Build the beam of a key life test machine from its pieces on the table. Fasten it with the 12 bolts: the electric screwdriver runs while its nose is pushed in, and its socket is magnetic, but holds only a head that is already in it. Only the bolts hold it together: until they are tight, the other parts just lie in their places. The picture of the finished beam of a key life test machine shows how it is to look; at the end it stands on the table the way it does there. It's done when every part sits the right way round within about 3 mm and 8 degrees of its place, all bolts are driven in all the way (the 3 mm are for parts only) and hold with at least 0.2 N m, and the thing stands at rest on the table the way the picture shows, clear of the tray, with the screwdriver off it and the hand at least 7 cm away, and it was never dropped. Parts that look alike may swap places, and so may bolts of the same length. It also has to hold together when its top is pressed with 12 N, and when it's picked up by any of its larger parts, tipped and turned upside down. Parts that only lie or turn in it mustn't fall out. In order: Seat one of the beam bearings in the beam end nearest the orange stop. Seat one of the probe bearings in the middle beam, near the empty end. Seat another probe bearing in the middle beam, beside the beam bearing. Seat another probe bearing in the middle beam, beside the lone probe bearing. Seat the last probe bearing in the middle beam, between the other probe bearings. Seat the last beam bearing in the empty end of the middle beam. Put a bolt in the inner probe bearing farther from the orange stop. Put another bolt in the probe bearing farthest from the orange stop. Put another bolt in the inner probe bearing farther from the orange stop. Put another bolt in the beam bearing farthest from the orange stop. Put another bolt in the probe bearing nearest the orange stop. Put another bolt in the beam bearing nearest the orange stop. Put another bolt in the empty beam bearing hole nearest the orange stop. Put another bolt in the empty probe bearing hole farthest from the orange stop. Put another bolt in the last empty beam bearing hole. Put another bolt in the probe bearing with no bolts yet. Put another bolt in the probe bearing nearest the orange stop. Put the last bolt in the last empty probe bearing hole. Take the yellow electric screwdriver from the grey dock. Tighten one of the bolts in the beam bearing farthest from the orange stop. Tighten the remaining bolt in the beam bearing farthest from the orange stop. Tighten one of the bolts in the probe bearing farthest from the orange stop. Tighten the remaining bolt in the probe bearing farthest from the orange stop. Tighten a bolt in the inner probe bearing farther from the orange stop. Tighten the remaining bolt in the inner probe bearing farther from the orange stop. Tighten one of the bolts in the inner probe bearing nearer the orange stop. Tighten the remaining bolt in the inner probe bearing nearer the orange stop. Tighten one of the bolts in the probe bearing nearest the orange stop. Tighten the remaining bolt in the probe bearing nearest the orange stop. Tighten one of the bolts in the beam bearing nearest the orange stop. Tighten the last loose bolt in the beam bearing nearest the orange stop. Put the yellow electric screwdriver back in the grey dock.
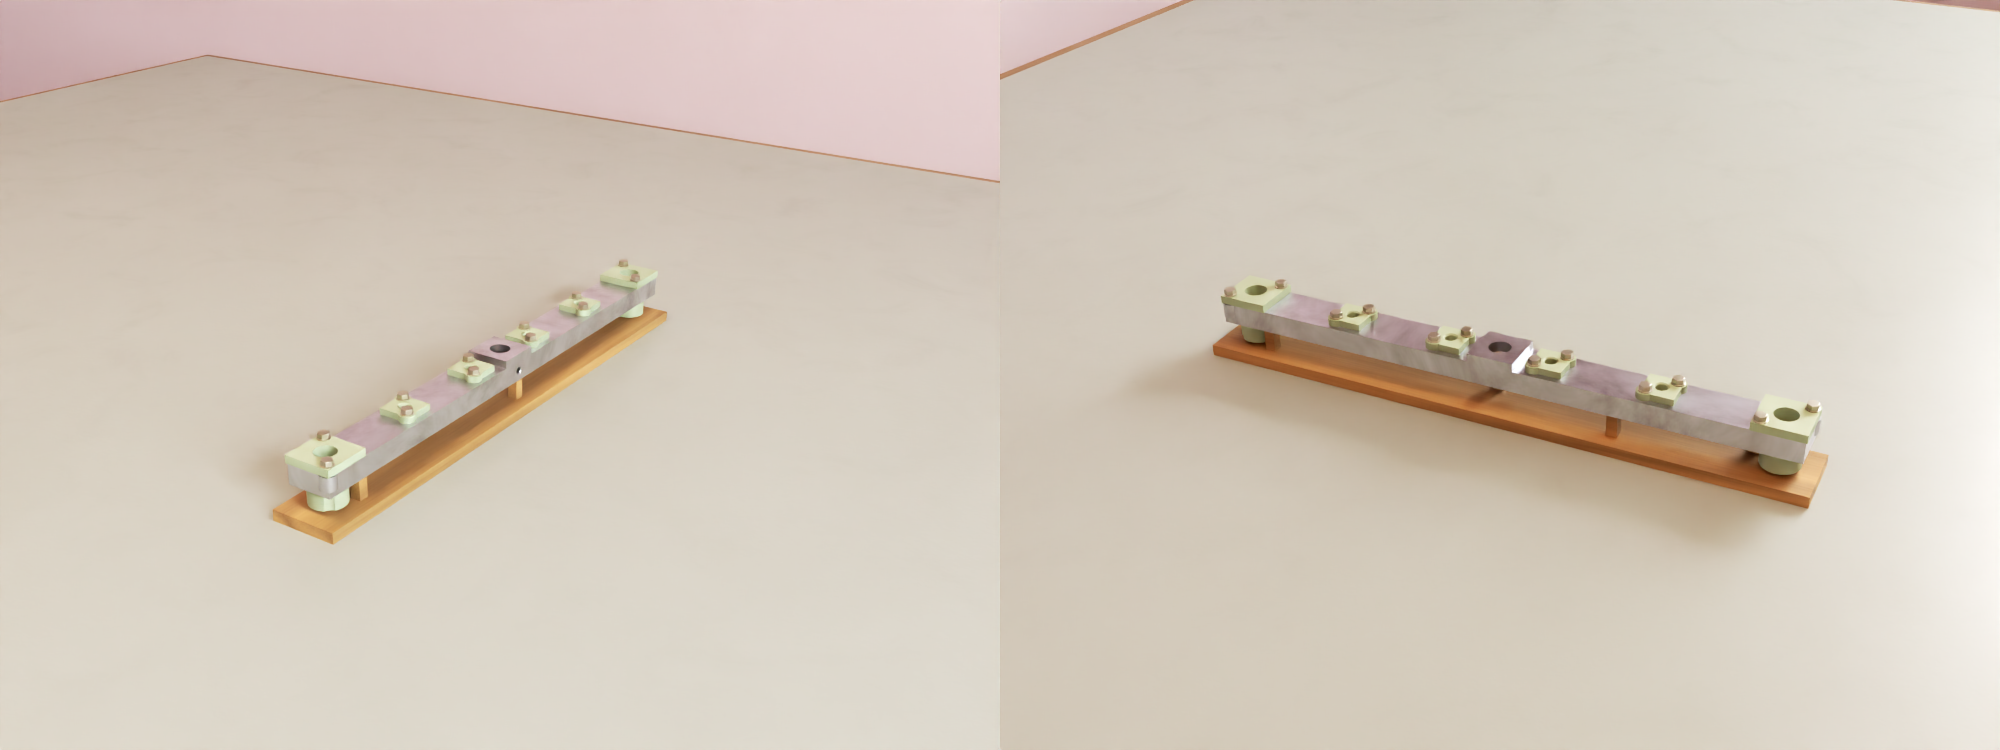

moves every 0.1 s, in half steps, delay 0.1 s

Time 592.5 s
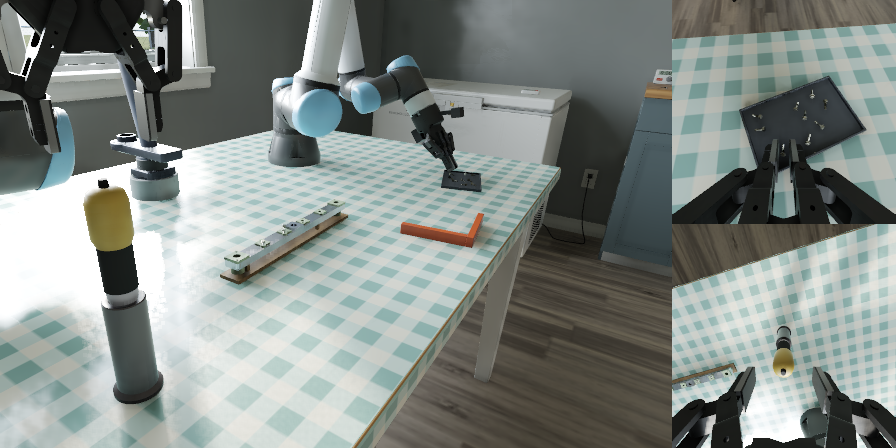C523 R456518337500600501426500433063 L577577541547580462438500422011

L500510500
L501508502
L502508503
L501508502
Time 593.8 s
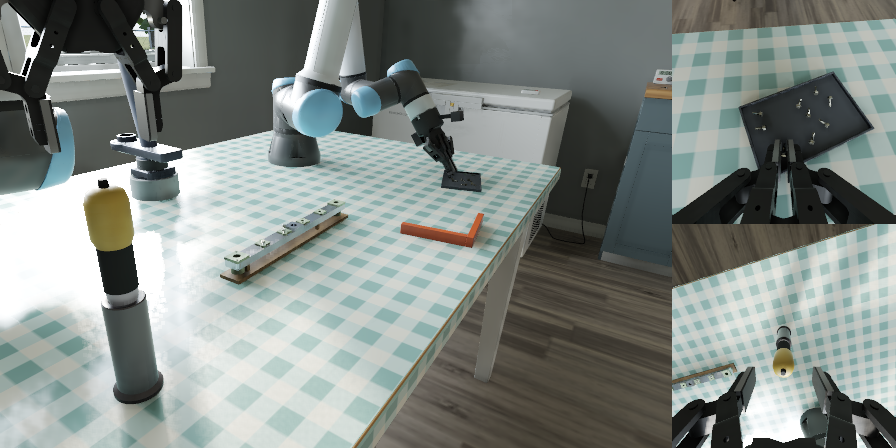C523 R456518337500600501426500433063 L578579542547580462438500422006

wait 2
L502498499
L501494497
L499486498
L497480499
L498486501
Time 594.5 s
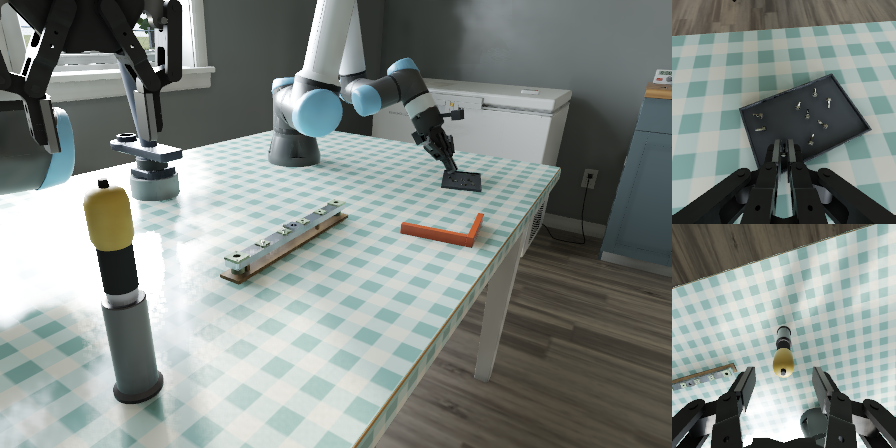C523 R456518337500600501426500433063 L578578542547580462438500422006

hold
hold
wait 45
L499496498
L496488498
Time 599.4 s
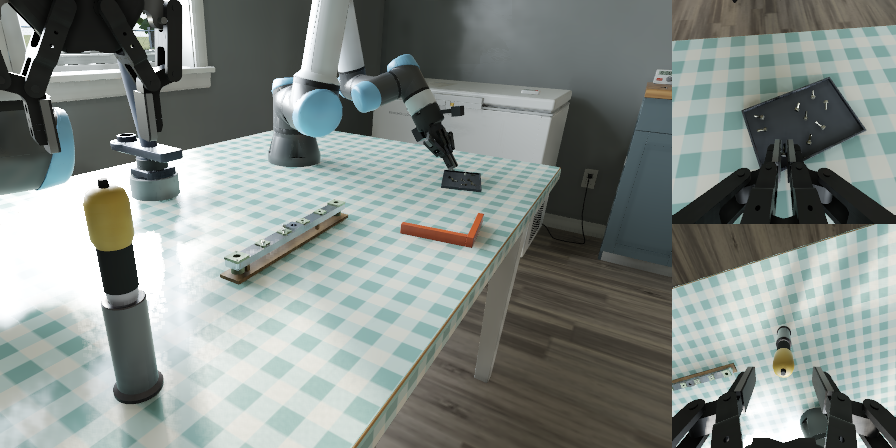C523 R456518337500600501426500433063 L577576542547580462438500422006

L496476493503502501500
L496462486504506500500
L494460468511516498500
L492470442521532499500
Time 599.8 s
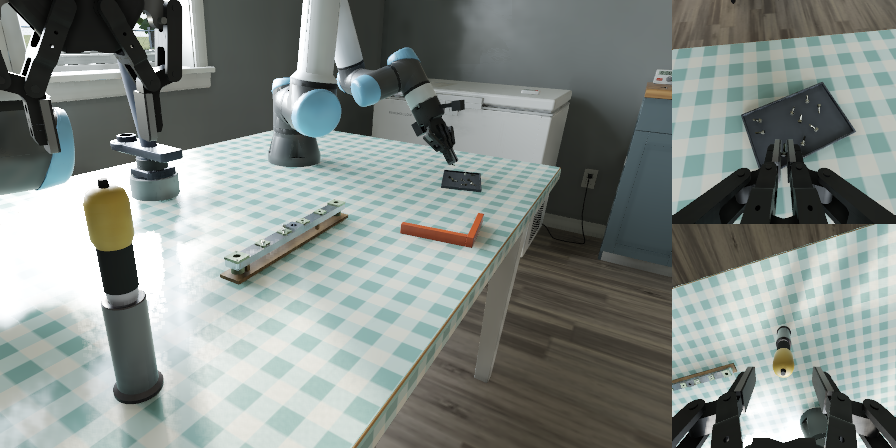C523 R456518337500600501426500433063 L577570539546580463435502424006

L488482420527546497500
L486490407532554494500
L484496399535558492500
L481498398535560492500
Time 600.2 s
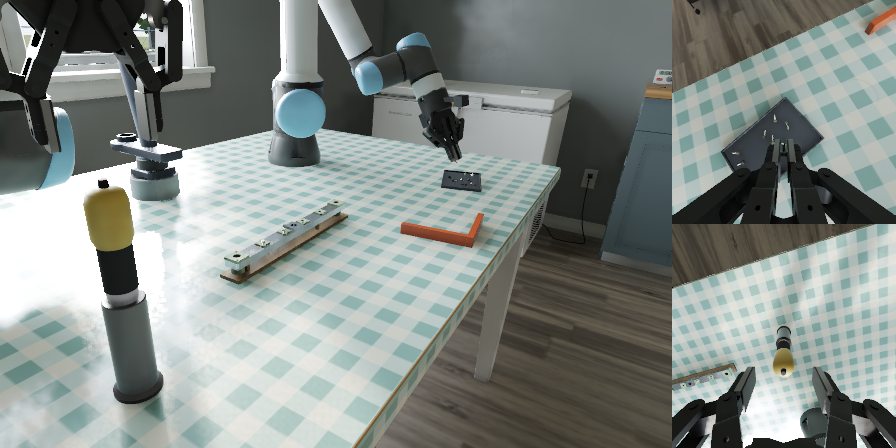C523 R456518337500600500426500433063 L574566524537586465416516449006

L477498399531558490500
L471494398530556488500
L463492400528556487500
L459492408526554488500
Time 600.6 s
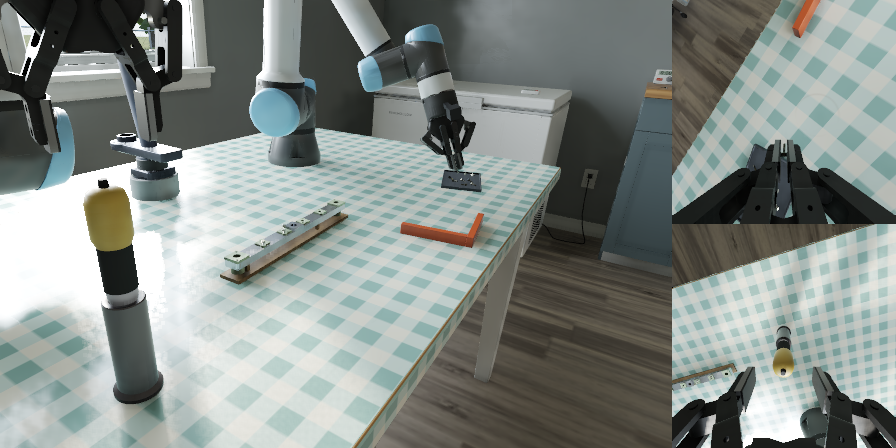C523 R456518337500600500426500433063 L569566501531592474405531496006

L455494413525550487500
L450492413524550485500
L447494413522548486500
L446498411522548486500
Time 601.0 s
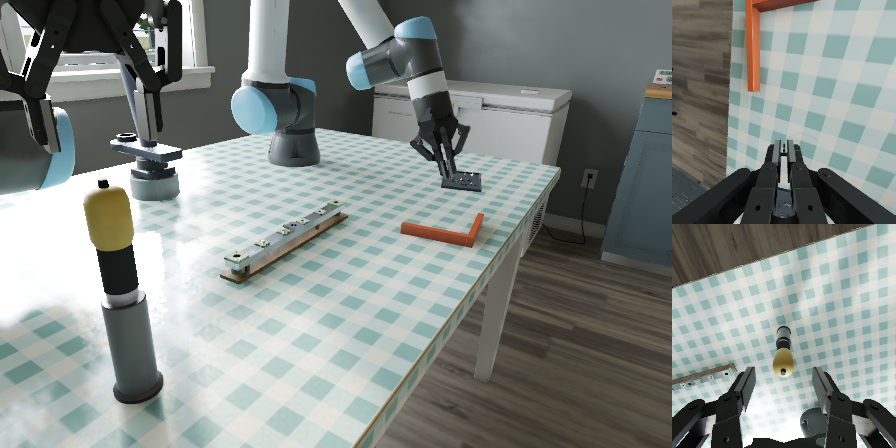C523 R456518337500600500426500433063 L559564481531593481416537540006

L446502414519546486500
L442502419518544484500
L438500423518544484500
L433498427517544485500
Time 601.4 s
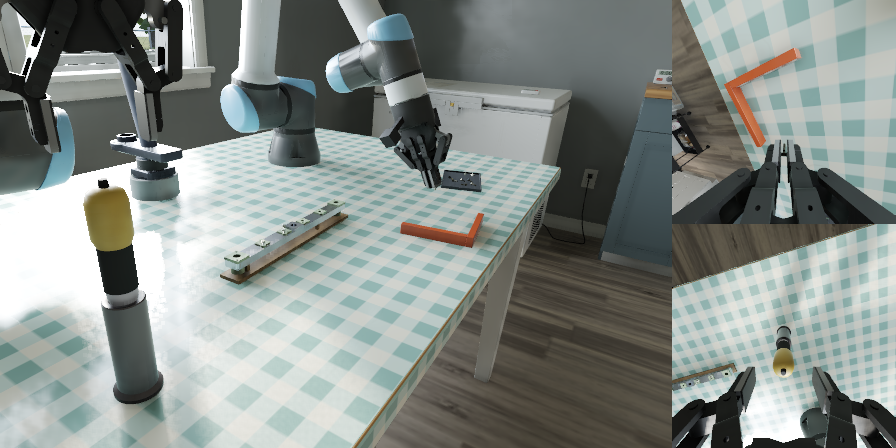C523 R456518337500600500426500433063 L547564461536592485440536572006

L429496431515540483500
L426494435515540483500
L423496437514540484500
L420498440514538484500
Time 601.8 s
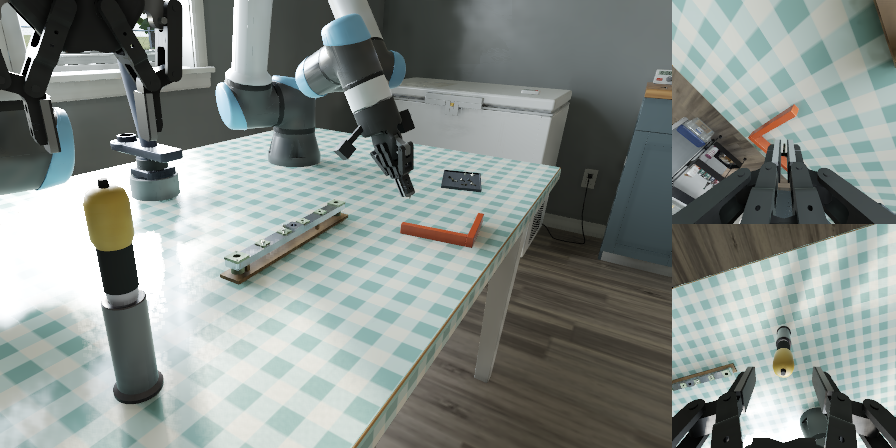C523 R456518337500600500426500433063 L531563446543589484471530591006

L417500443514536484500
L413500444513536483500
L410500448511536484500
L406498455511536484500
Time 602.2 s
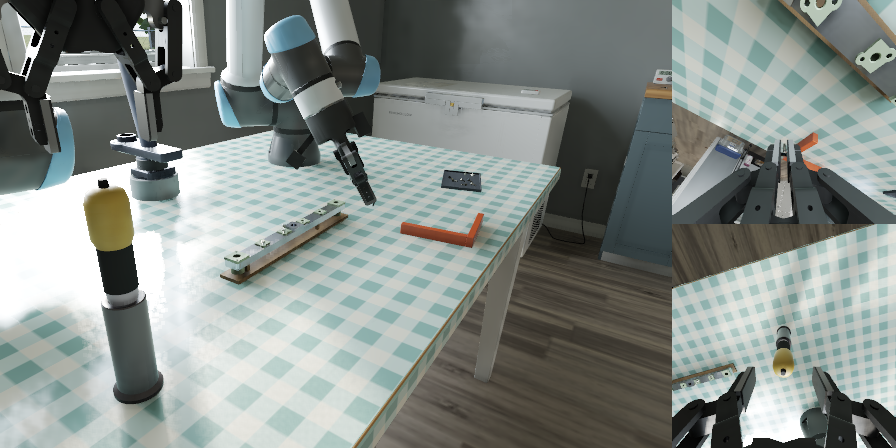C523 R456518337500600500426500433063 L512563433549585481501521598006

L406498462510534482500
L407498464508532483500
L402500467508532483500
L401500470508530483500
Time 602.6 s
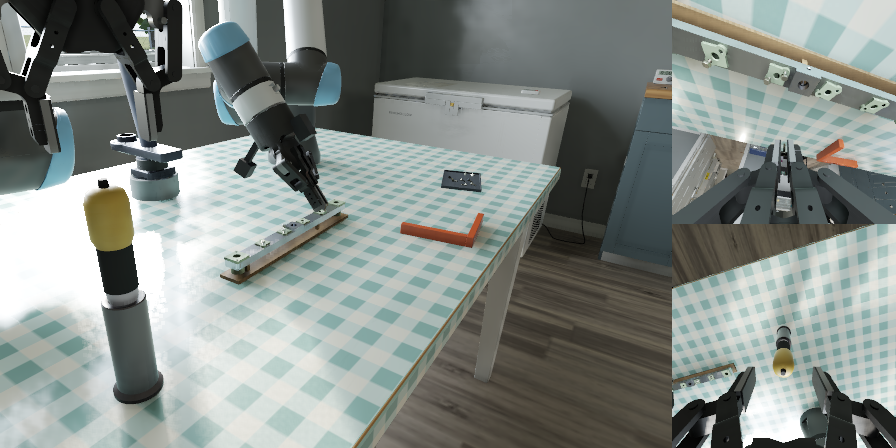C523 R456518337500600501426500433063 L489562423555579473532510594006

L409504472508528486500
L431508480506522487500
L454518487504516491500
L476528492
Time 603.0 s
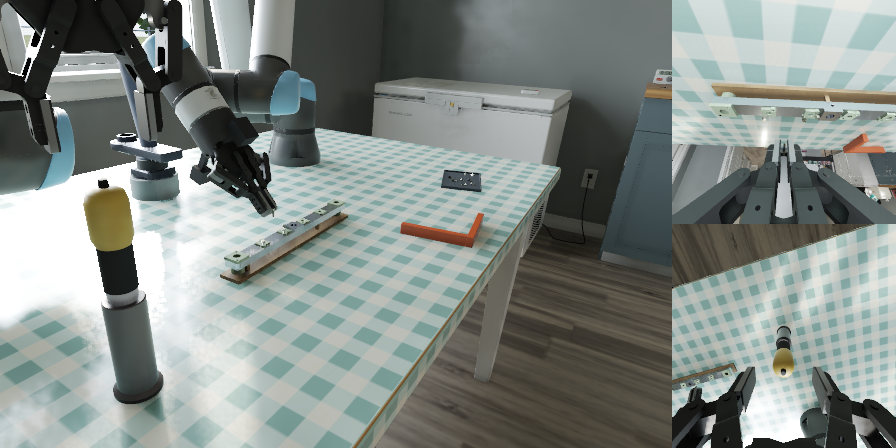C523 R456518337500600501426500433063 L472563418558575468548501588006

L492532495500502500500
L501530497
L502522499
L501512502
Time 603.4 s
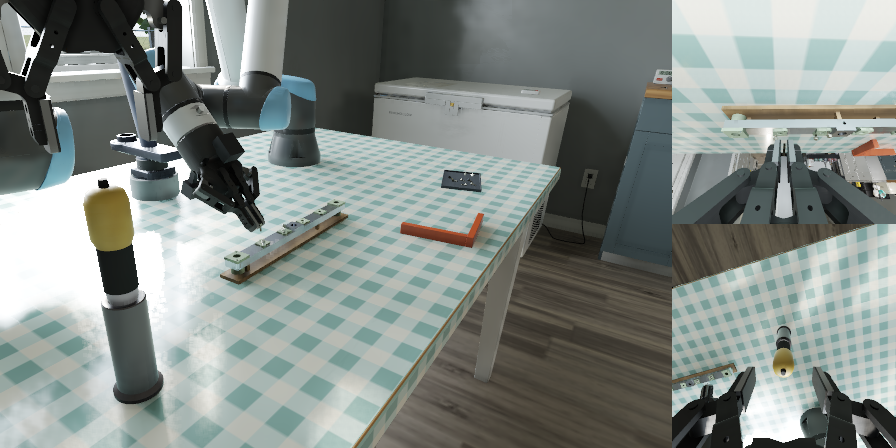C523 R456518337500600501426500433063 L469569417558574466551499586006

hold
hold
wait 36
L502502499
L502504499
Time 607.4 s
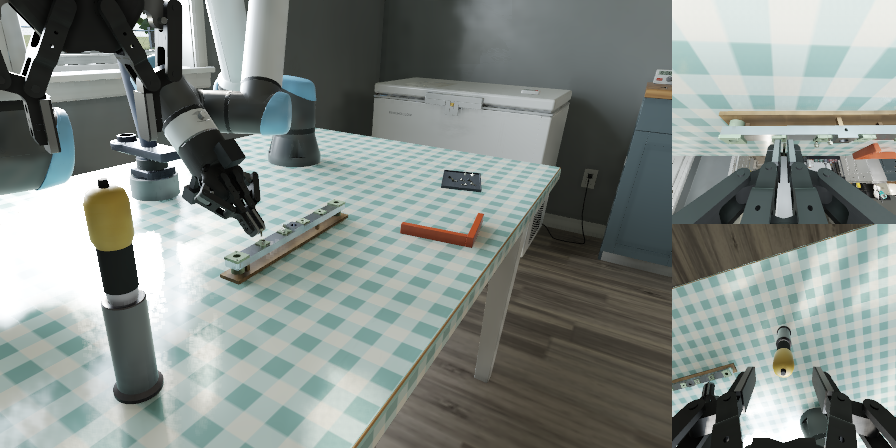C523 R456518337500600501426500433063 L469571417558574466551499586006

L502504499
L502504499
L500506500
L500506500
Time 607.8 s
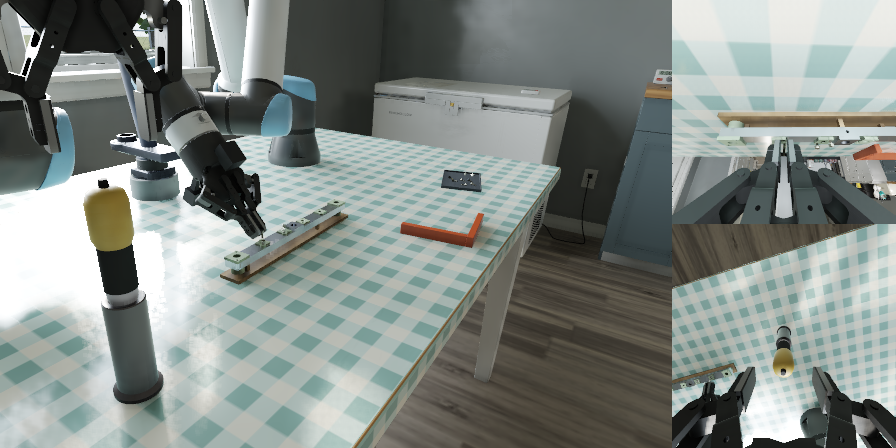C523 R456518337500600501426500433063 L469572416558574466551499586006

L500506500
hold
L499506503
L499508503
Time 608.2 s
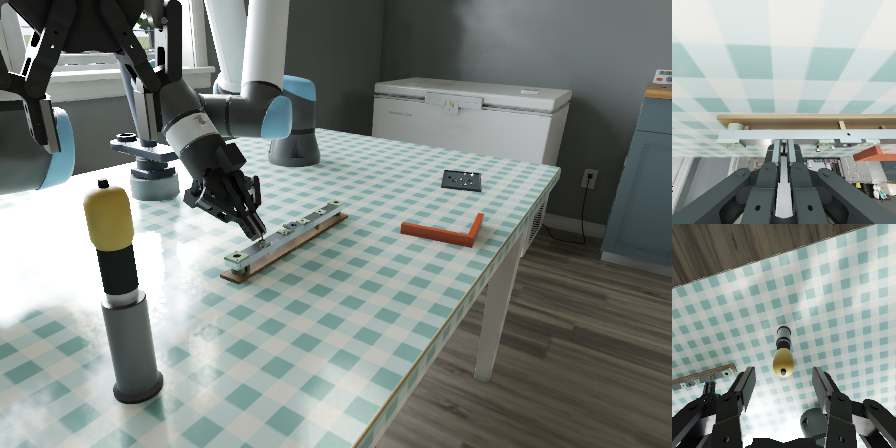C523 R456518337500600501426500433063 L469572416558574466551499586006

L500500500
L500500500
hold
hold
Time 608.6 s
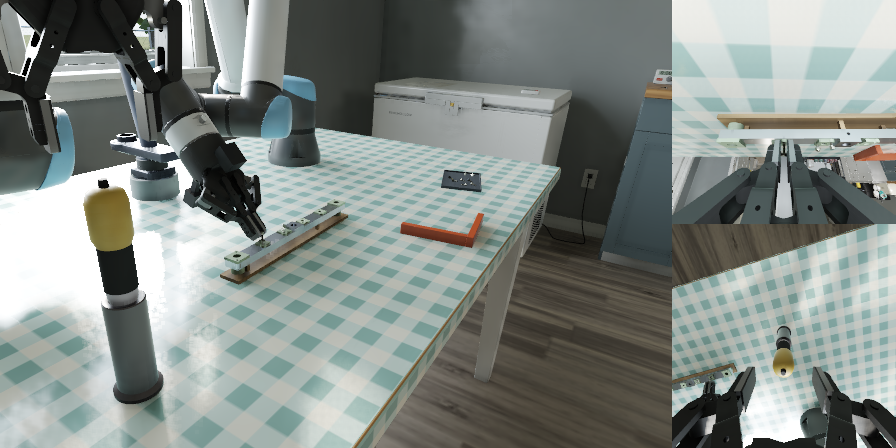C523 R456518337500600501426500433063 L469572417558574466551499586006

hold
hold
hold
hold
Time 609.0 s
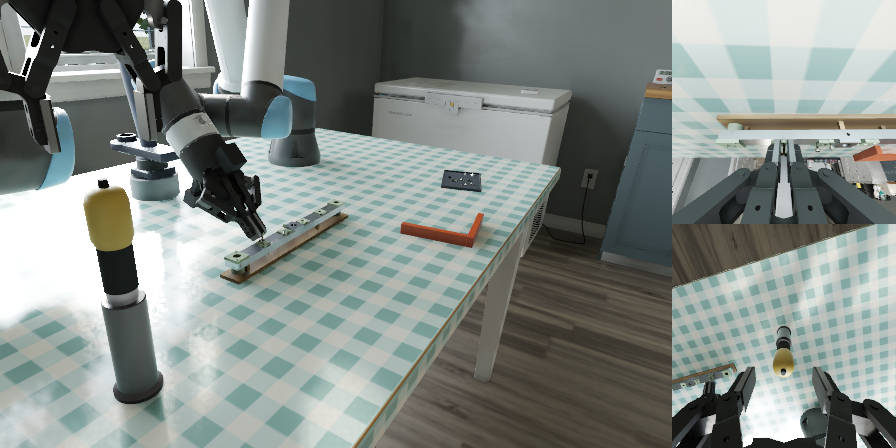C523 R456518337500600501426500433063 L469572417558574466551499586006

hold
hold
hold
hold
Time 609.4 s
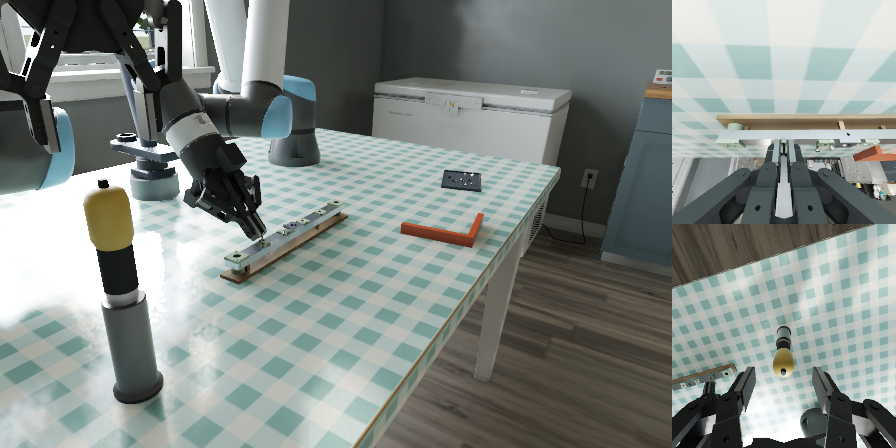C523 R456518337500600501426500433063 L469572417558574466551499586006

hold
hold
hold
hold
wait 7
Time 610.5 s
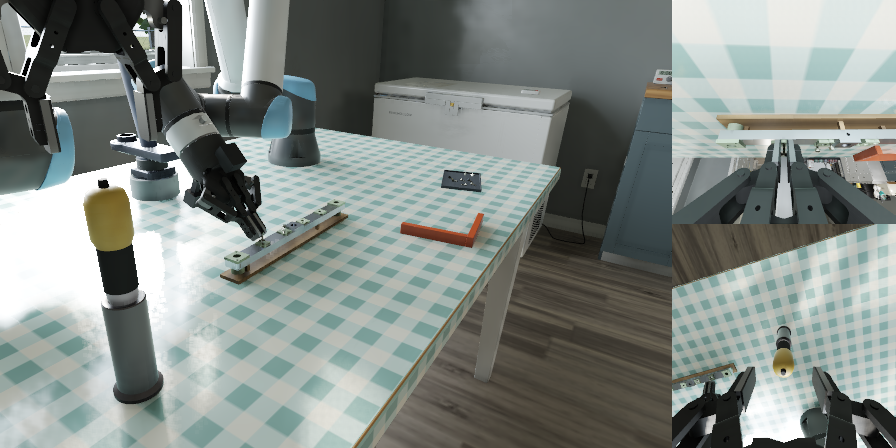C523 R456518337500600501426500433063 L469572417558574466551499586006

hold
hold
hold
hold
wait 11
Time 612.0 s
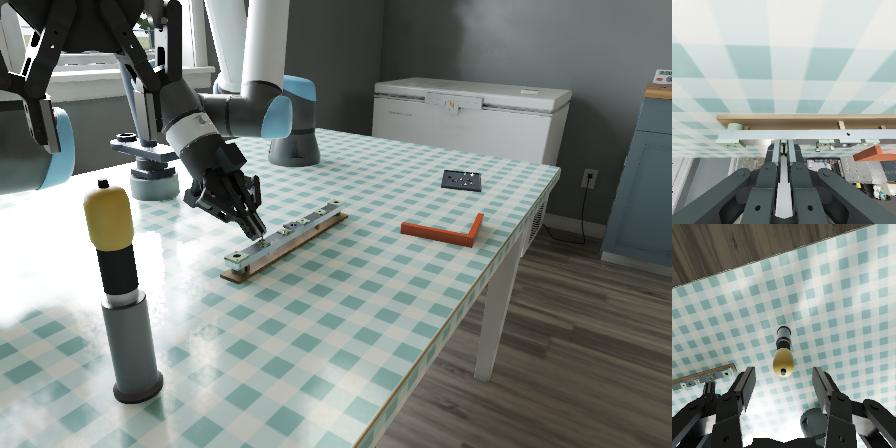C523 R456518337500600501426500433063 L469572417558574466551499586006

L501500502
L500502504
hold
L498502501
L499502498
